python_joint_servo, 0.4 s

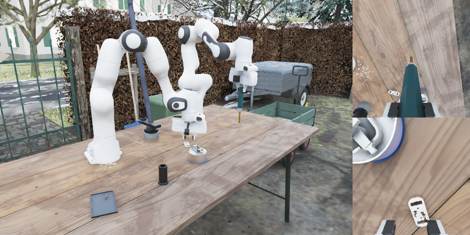R joints 65 16 -5 142 3 21 -68, 295 48 838, 0 -1 -100, -81 -58 0, 39. L joints 17 -26 -9 143 -4 63 -97, 461 305 1108, 0 -1 -100, 95 -31 0, 28. Camera 1232 -954 1387, -69 66 -30, 69 72 0
right.servo_j([1.142, 0.288, -0.084, 2.486, 0.051, 0.373, -1.181])
right.gripper.move(0.039)
left.servo_j([0.298, -0.455, -0.151, 2.489, -0.064, 1.103, -1.691])
left.gripper.move(0.028)

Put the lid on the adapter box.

right.servo_j([1.173, 0.361, -0.041, 2.484, 0.049, 0.300, -1.387])
left.servo_j([0.298, -0.456, -0.150, 2.488, -0.064, 1.105, -1.691])
left.gripper.move(0.000)
